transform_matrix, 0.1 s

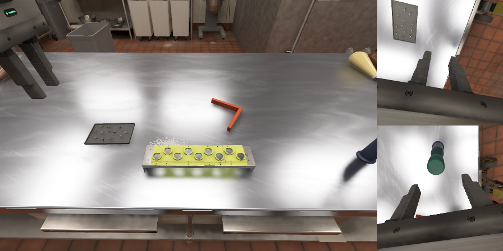R 416 -532 274, 0 1 -100, -100 0 0, 71. L 375 253 283, 0 0 -100, -100 0 0, 31. Base. Head 0 45. Camera 121 0 437, 71 0 -71, 0 -100 0
right matrix: -0.002 -1.000 0.001 0.416 -1.000 0.002 0.010 -0.532 -0.010 -0.001 -1.000 0.274; gripper: 0.071
left matrix: 0.000 -1.000 0.001 0.375 -1.000 0.000 0.001 0.253 -0.001 -0.001 -1.000 0.283; gripper: 0.031
base: 0.000 0.000 0.000
head: 0.002 0.784

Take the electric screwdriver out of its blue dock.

right matrix: -0.002 -1.000 0.001 0.418 -1.000 0.002 0.001 -0.549 -0.001 -0.001 -1.000 0.275; gripper: 0.076
